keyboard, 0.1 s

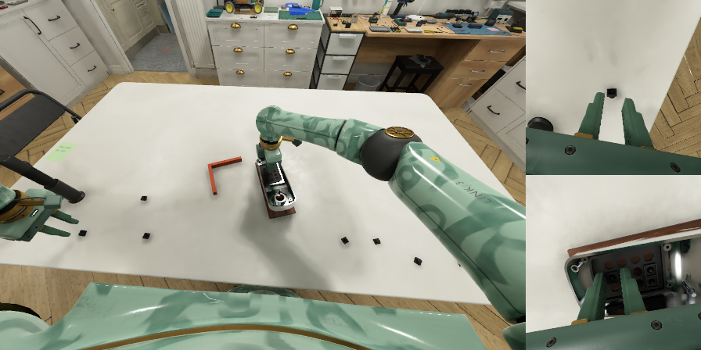R 25 522 398, 0 100 0, 22 0 -97, 20. L -543 483 157, 0 100 0, -7 0 -100, 24. Base. Camera 1311, 0 82 57, 100 0 0

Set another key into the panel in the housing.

R> z10
